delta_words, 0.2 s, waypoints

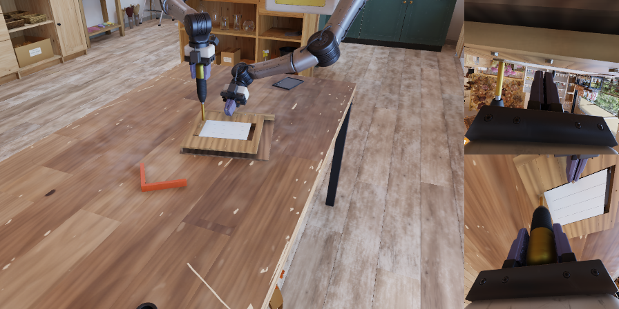R -111 434 1286, 1 100 2, 95 -1 -32, 36. L -14 587 1314, -33 57 -75, 92 0 -40, 2. Base. Camera 650, 0 51 86, 100 0 0

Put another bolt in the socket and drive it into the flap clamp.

R down 3 tipaway 0 close 35 L right 0 tipaway 0 open 1 B499500500
